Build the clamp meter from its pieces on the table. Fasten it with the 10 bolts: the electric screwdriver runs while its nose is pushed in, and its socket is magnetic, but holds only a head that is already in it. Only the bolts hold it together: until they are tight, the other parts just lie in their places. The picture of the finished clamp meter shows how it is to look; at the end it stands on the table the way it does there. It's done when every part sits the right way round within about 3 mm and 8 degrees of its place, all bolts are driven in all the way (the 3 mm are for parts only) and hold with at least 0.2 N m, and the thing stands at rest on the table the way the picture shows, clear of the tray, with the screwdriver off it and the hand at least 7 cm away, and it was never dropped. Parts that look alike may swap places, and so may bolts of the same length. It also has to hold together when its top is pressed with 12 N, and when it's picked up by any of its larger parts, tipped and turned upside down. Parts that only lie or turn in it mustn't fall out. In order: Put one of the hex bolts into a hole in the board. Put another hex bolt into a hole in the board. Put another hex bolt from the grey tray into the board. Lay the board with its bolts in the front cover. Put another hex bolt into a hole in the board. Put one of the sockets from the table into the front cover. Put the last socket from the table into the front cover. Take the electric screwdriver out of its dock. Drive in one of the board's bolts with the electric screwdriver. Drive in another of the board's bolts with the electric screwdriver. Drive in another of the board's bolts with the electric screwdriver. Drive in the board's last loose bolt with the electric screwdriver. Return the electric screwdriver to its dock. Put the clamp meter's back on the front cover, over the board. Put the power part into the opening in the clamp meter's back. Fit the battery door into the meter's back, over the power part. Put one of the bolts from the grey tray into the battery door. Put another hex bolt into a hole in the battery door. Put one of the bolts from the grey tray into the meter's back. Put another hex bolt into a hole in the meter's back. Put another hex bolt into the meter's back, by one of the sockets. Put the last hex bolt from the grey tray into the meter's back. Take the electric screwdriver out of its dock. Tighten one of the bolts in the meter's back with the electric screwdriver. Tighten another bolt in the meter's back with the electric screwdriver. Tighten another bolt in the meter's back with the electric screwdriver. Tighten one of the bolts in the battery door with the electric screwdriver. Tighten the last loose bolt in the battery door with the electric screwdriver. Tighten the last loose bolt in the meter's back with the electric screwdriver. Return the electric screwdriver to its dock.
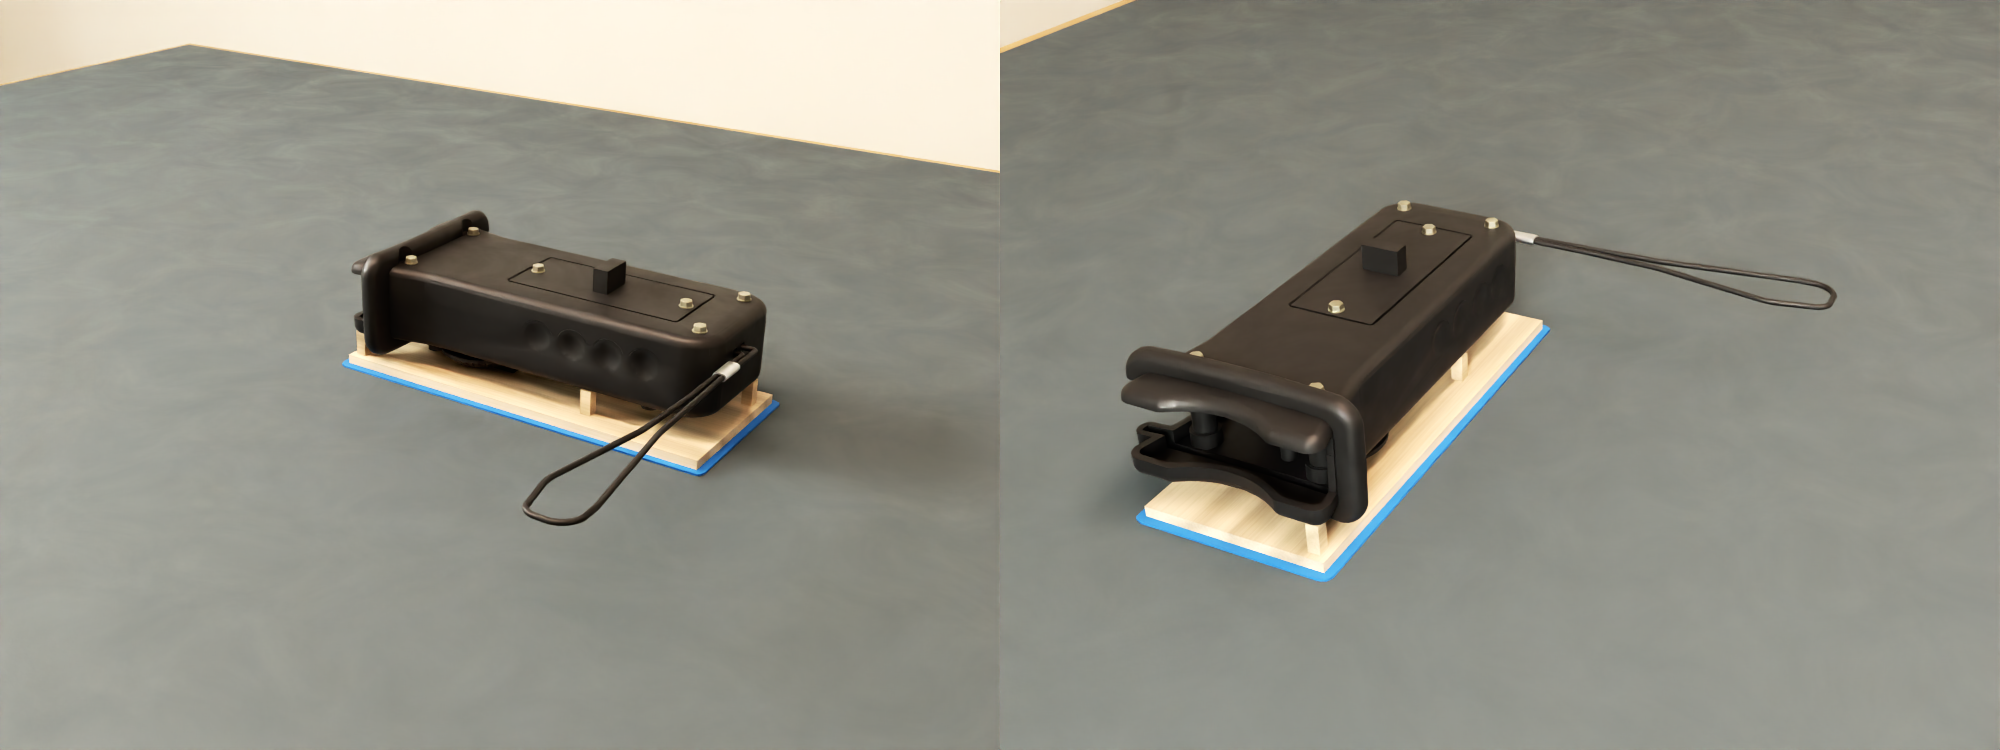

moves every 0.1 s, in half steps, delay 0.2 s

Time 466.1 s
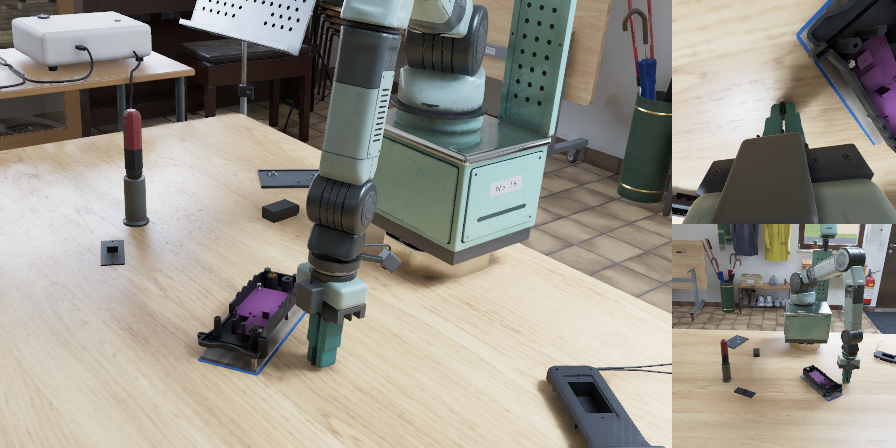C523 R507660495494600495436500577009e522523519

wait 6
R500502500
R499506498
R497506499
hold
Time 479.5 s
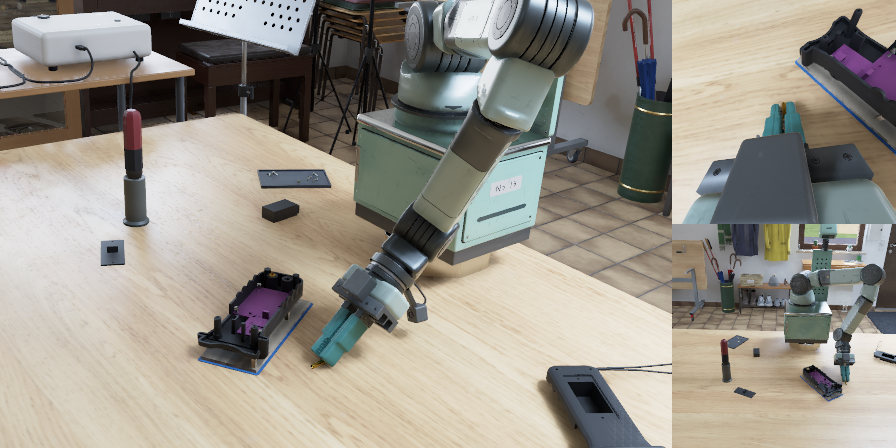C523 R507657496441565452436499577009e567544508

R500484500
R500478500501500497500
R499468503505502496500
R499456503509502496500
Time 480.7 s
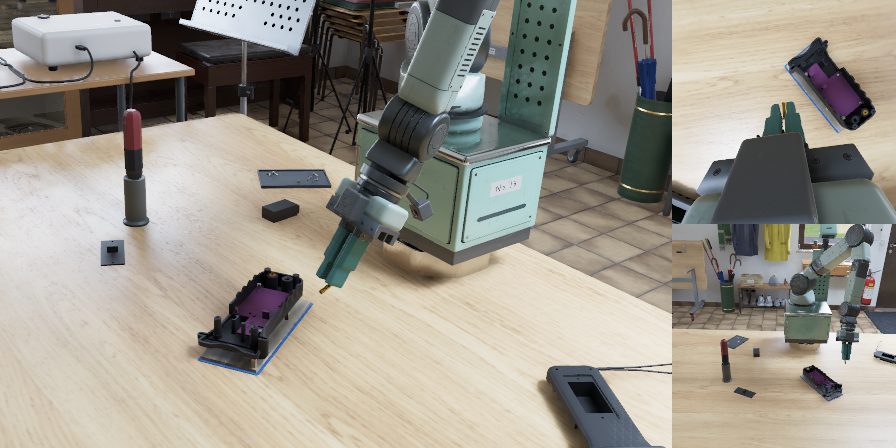C523 R508627503466593484431487571009e557500532

R494490543545484465500
R488500548545482465500
R481508552544480463500
R472516553543478464500
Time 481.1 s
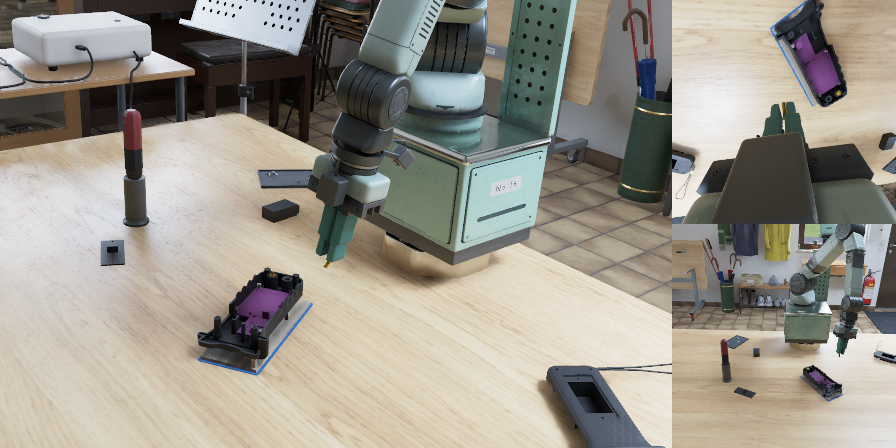C523 R507625511488599510421485559009e544497535

R465524557539480466500
R463534556536482469500
R459544553533482473500
R459550544529484477500
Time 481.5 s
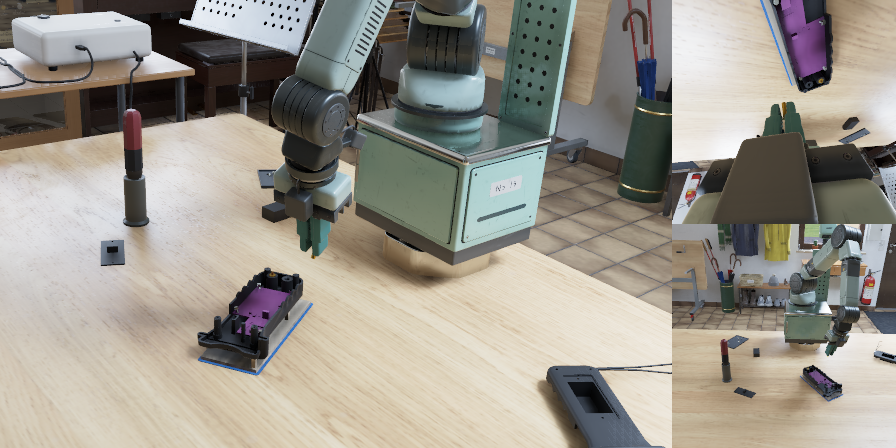C523 R500630523510592538410492542009e527507529

R466548534523488482500
R475540527514492489500
R483530519508496494500
R492518511503498496500
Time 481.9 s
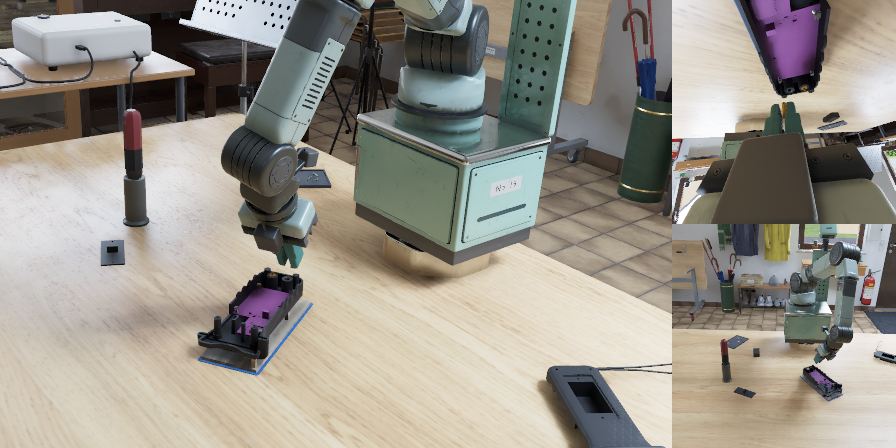C523 R492640531518582555406499533009e517521523

R497508504
hold
hold
hold
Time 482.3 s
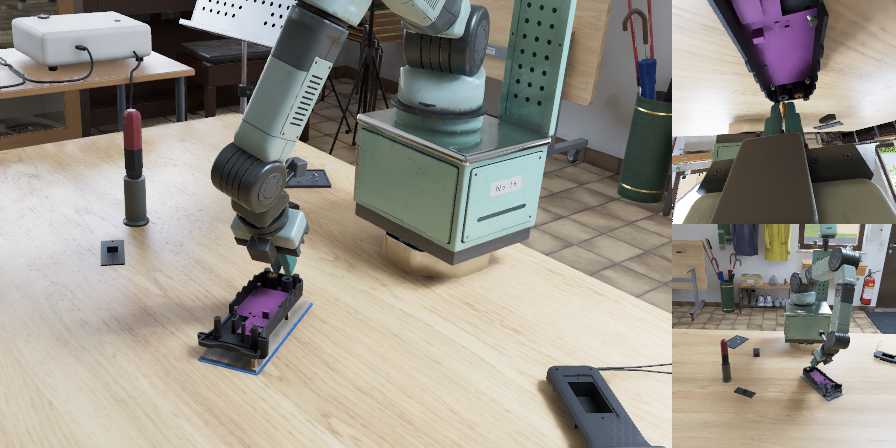C523 R491642533519581556405500532009e515524522

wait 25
R501506502
R502512504501500497500
R502512504
hold
R500502500
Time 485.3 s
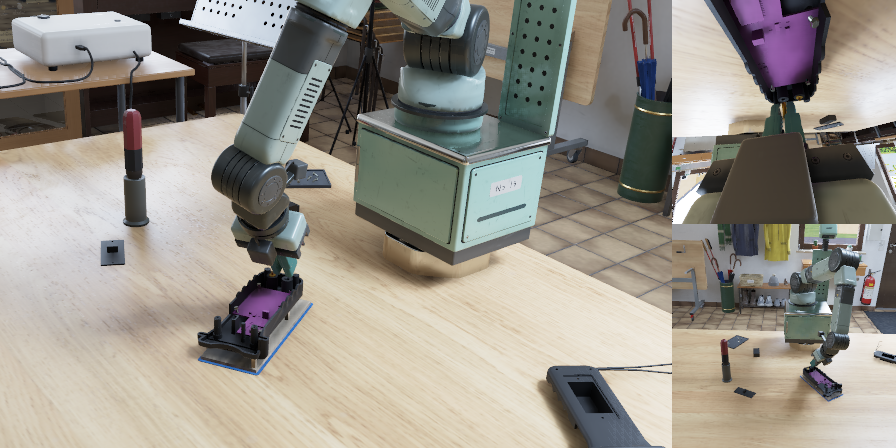C523 R491644533519580556405501532009e514525522

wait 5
R500502500
hold
R500502500
R500502500
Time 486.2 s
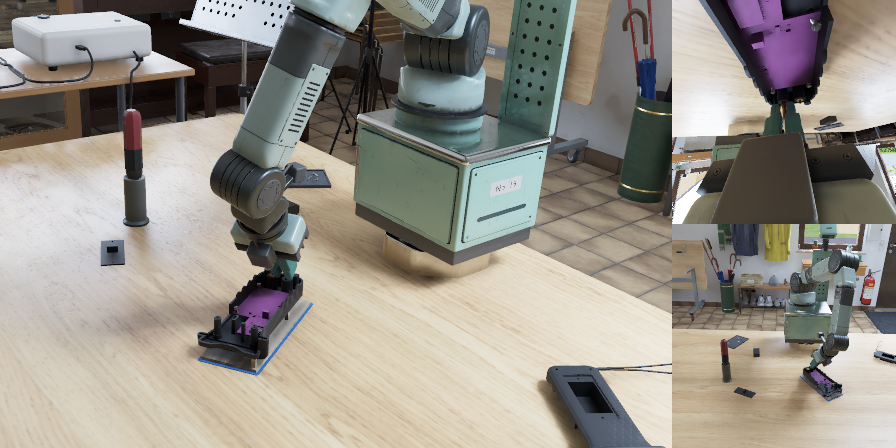C523 R491644533519580556405501532009e514526522

R502502499
R502502499
R500502500
hold
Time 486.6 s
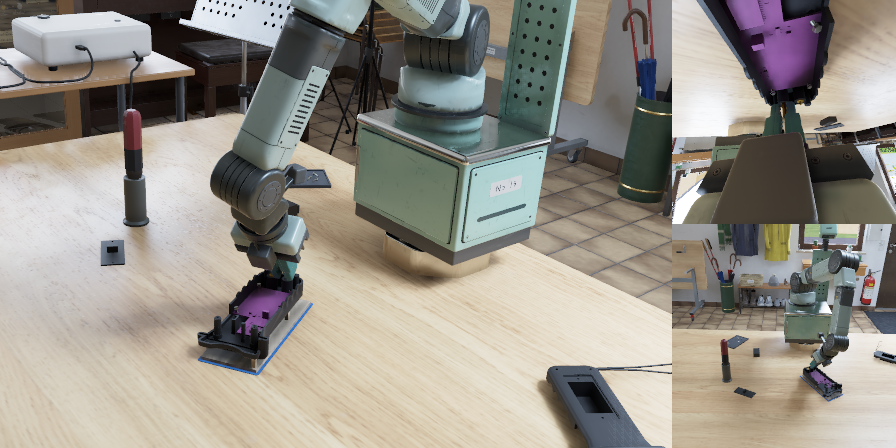C523 R492645533519580556405501532009e514526522

R499502498
hold
R500502500
R501502502
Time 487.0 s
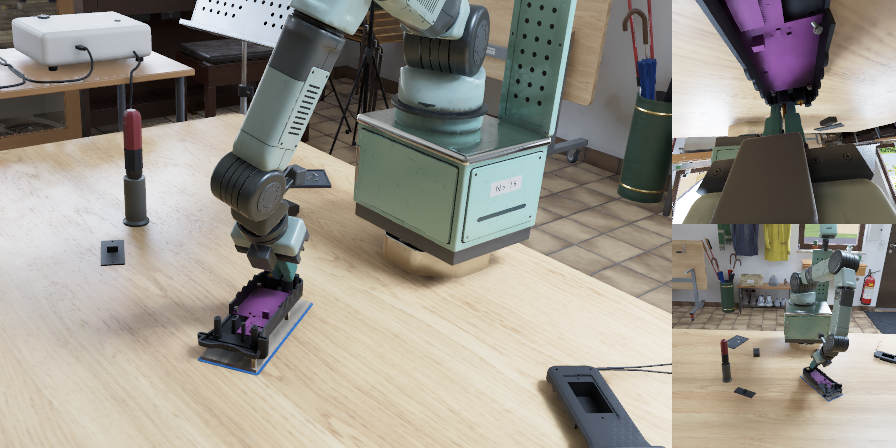C523 R492645533519580556405501532009e513526521

R500502500
R500502500
hold
hold
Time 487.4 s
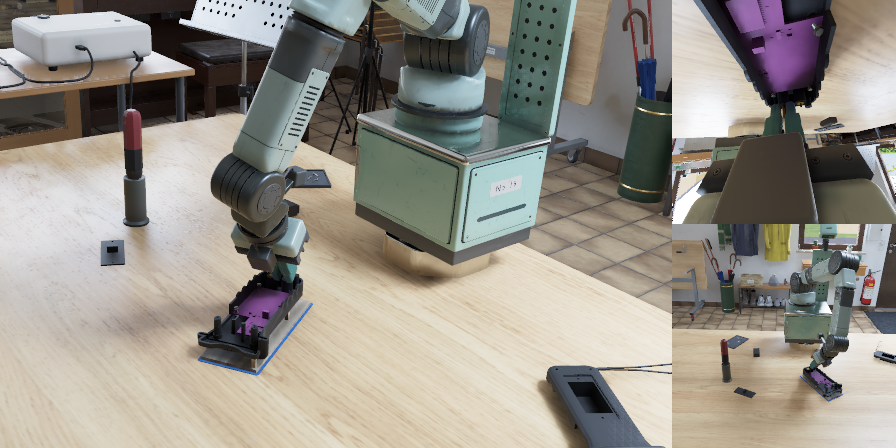C523 R492646533519580556405501532009e513527521

hold
hold
hold
hold
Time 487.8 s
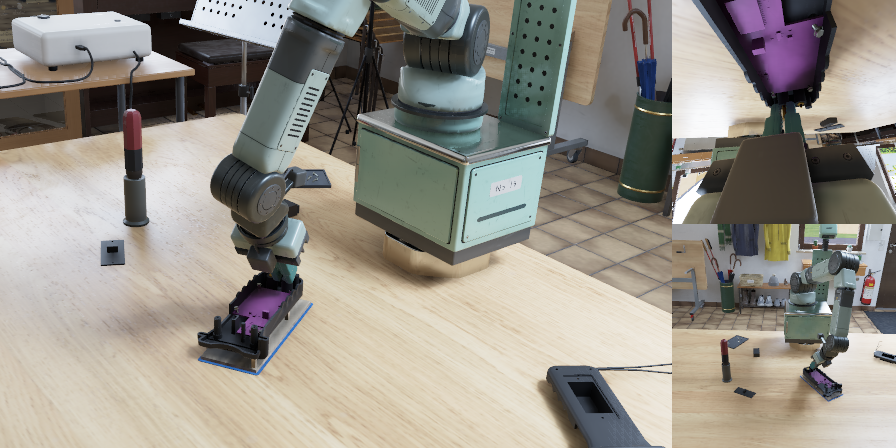C523 R492646533519580556405501532009e513527521

Re469492519
hold
R500502500
R500506500
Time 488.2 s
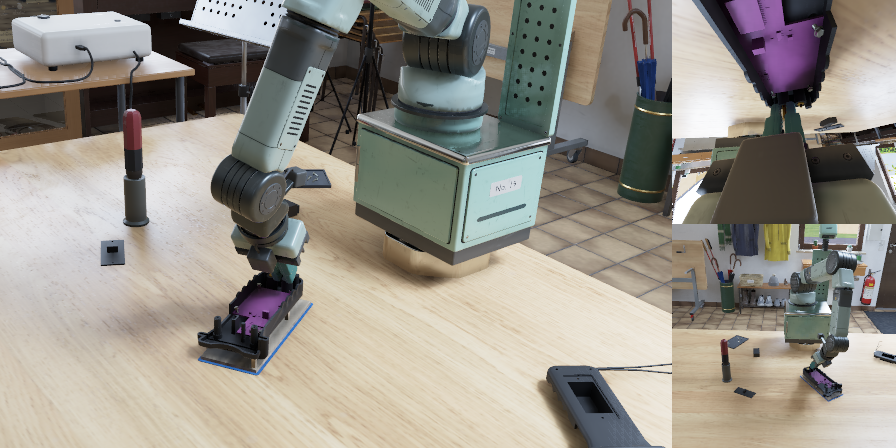C523 R492646533519580556405501532009e509526524

R500508500
R500508500
R500508500
R500506500
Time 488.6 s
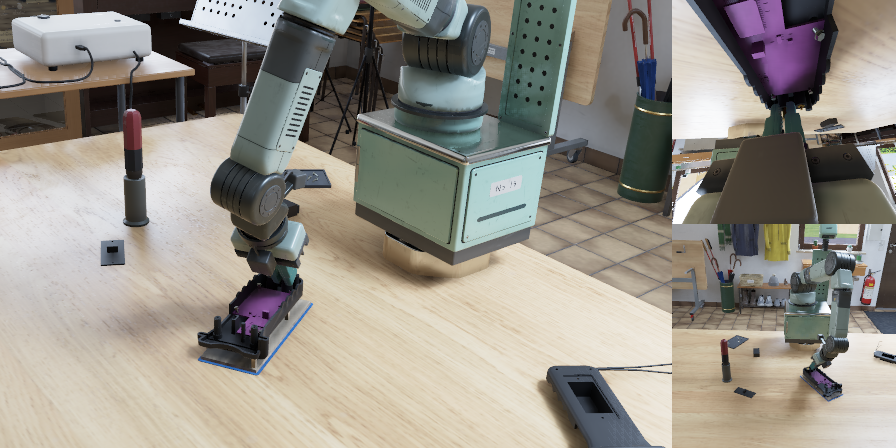C523 R492647533520580556405501532009e509527523

R500504500
hold
hold
hold
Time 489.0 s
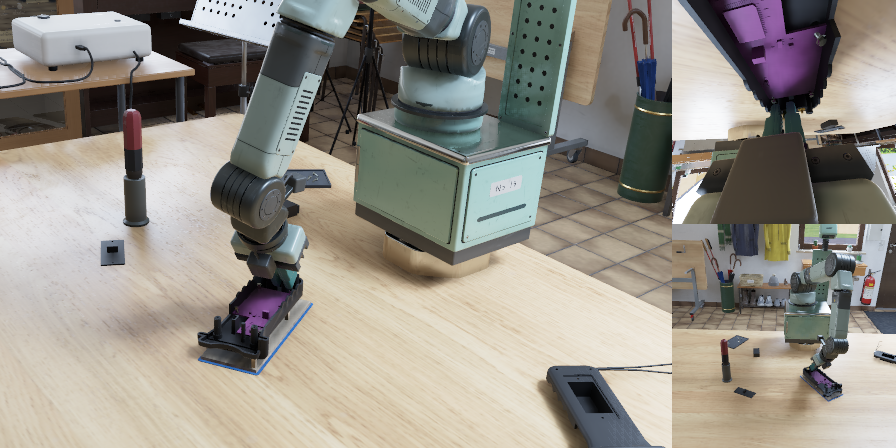C523 R492648533519580556405501532009e509528523

hold
hold
hold
R500500500500500500515
R500500500500500500507
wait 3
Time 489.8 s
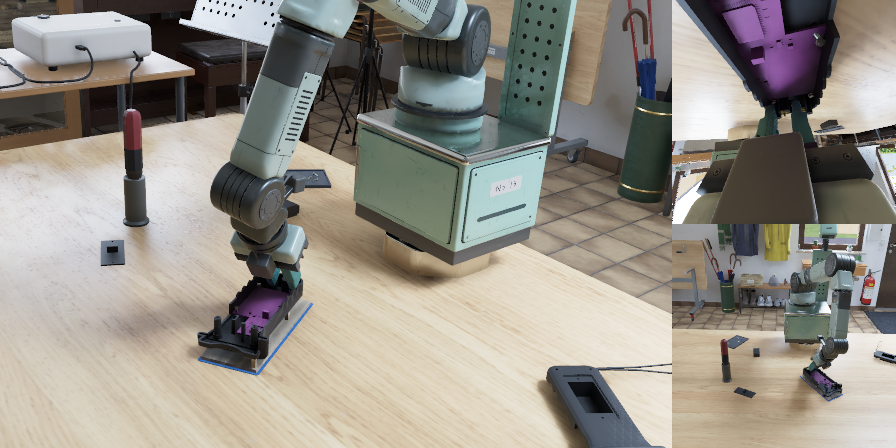C523 R491648533519580556405500532022e509528523

hold
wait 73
R500496500
R500494500
R500490500
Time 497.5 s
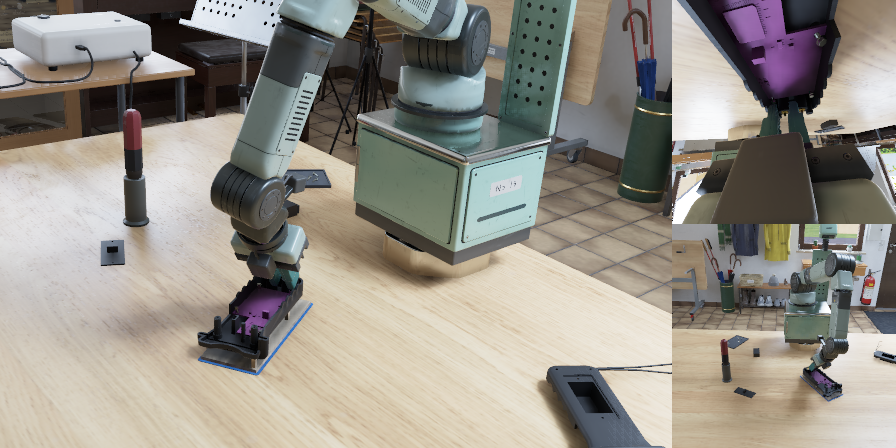C523 R492648533519580556405501532016e509528523

R500484500
R498476501498500501500
R496468502498502501500
R491454504498504501500
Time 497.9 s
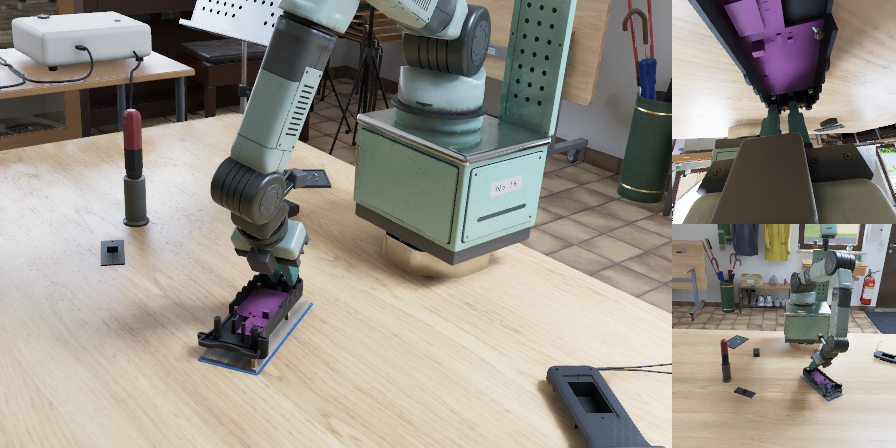C523 R491644533519581556405501532016e510525525

R486442507496506502500
R480424510492510502500
R477410513492512502506
R474404515493514503500
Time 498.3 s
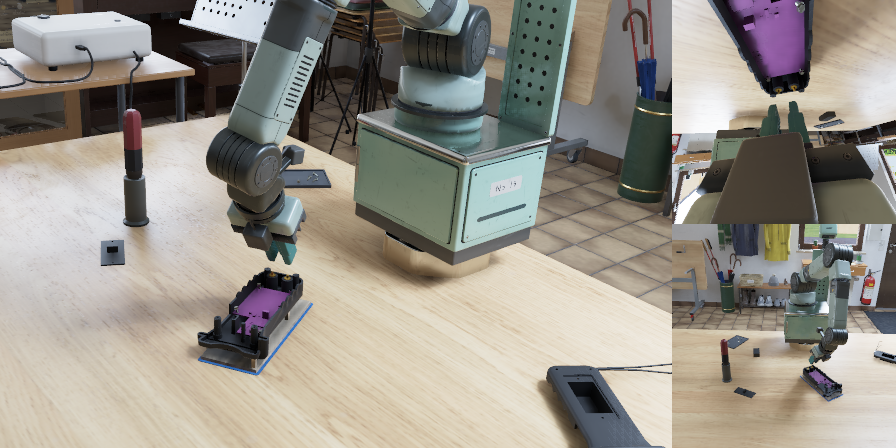C523 R489634534520582553406500535016e510514532

R471400518491514504517
R466396521489516505500
R462396523489518505512
R456410528490520507500
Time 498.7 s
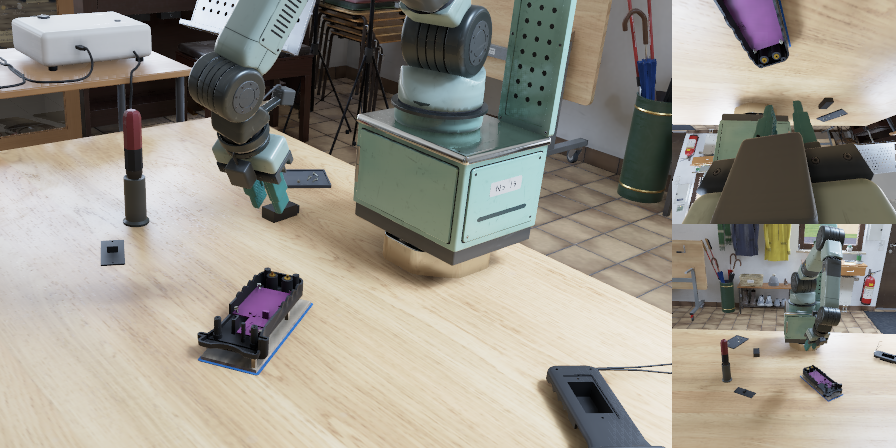C523 R483613538523587544410501545033e513498546

R446420535486522509506
R440436540486526511500
R435454545483532515500
R427472555482536518500
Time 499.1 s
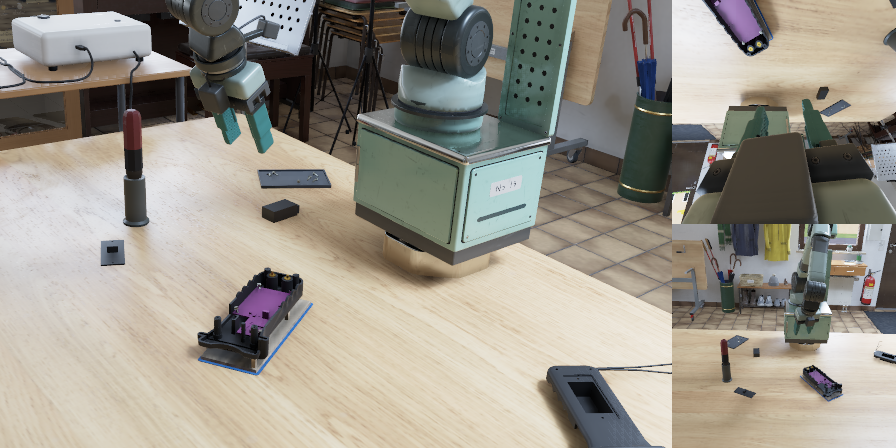C523 R471592546523593530420500560051e515489559

R422486564481538520500
R420498570482538522500
R417502576484540521504e479500530
R414502579488540521500
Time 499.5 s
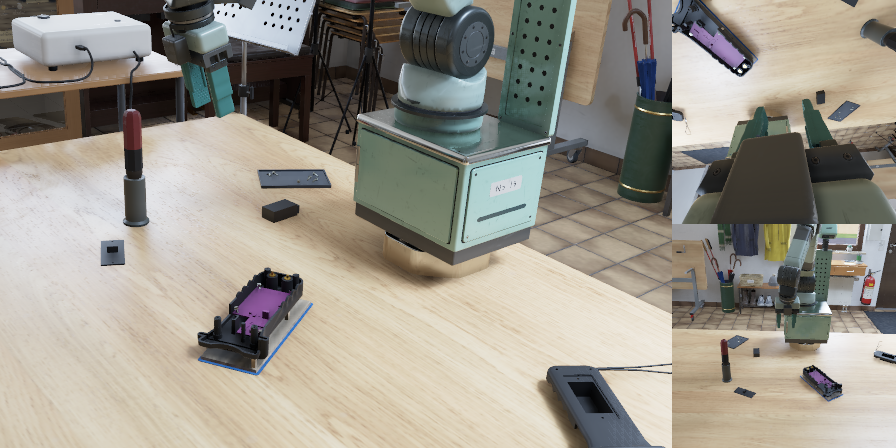C523 R455589559515598511440500580051e513486569

R418502578492538520500
R420506583494538514497
R426512582496538511500
R434524585499538507507
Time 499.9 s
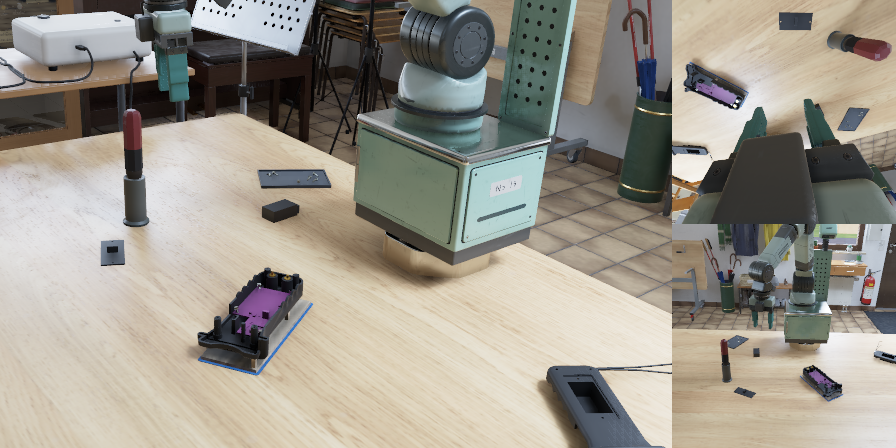C523 R439589574504600502463500593055e505489575

R441532589500536504500
R447538583501532502500
R455538573500528500500
R464534559500524500500
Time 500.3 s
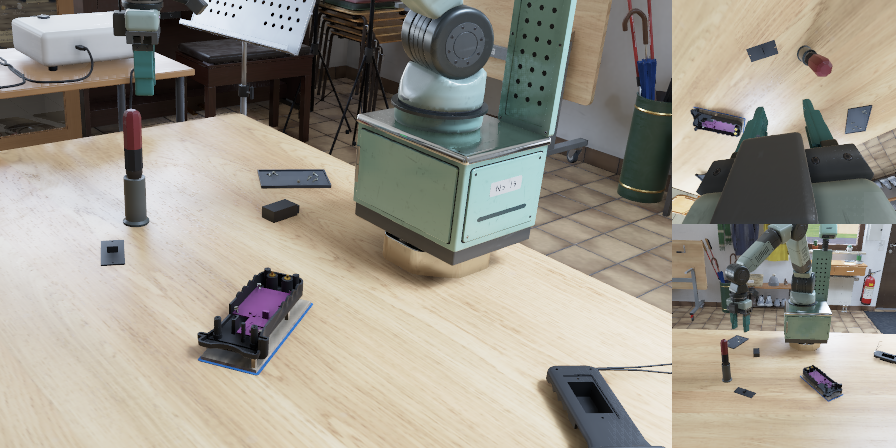C523 R426595593501600500489500599052e493496579

R473528544501518502500
R484518528501510502500
R494512514500504500500
R496506506500502500500
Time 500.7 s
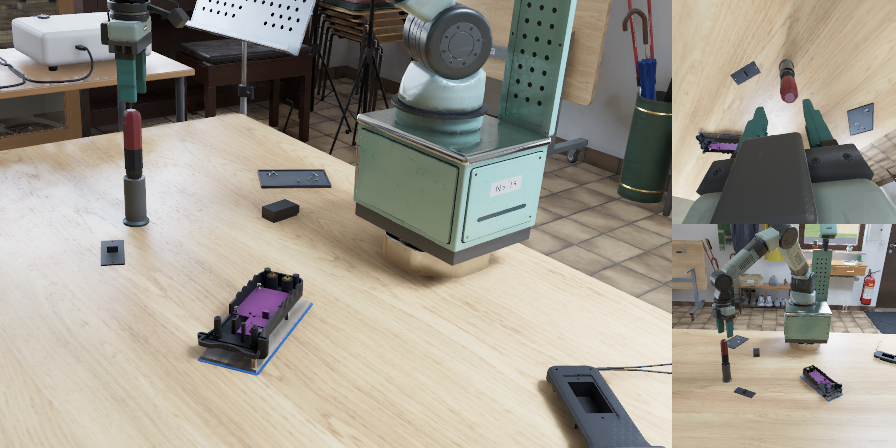C523 R419602605501600500506500600052e485502583

hold
hold
hold
hold
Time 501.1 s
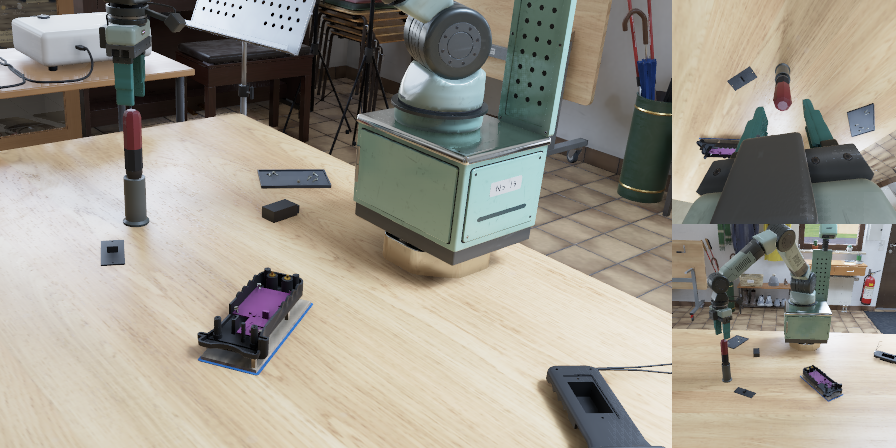C523 R418603606501600500507500600052e485503583

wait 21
R500502500
R501510497500498500500
R503522496500496500500
R500536496500494500500
R498550496500494500500
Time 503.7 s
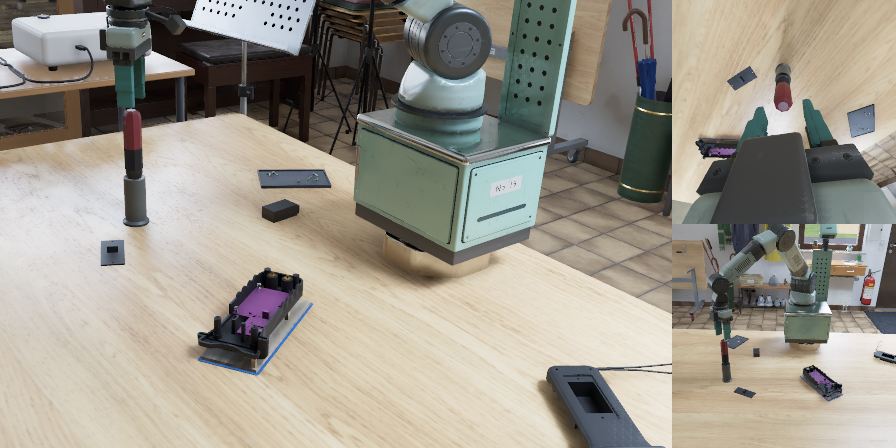C523 R418606605501600500505500600052e484504583

R497564499
R498568501500498500500
R500564500
R500552500e480528496
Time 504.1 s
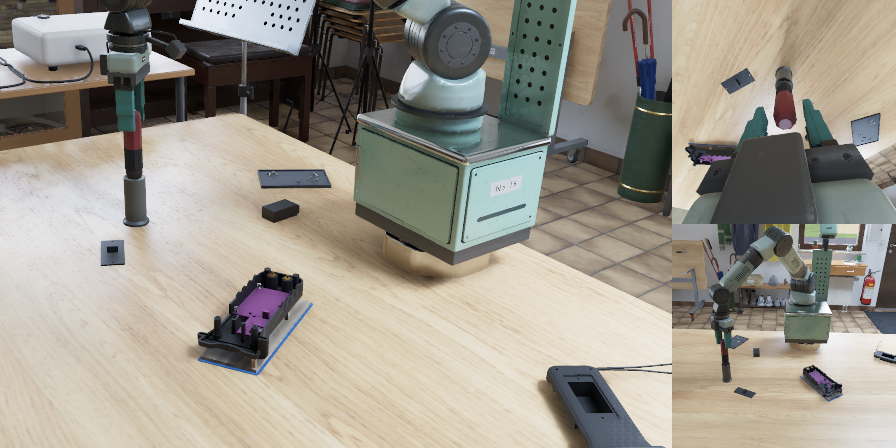C523 R418618605501600500502500600052e479510583

R501538497
R501522497
R500508500
hold
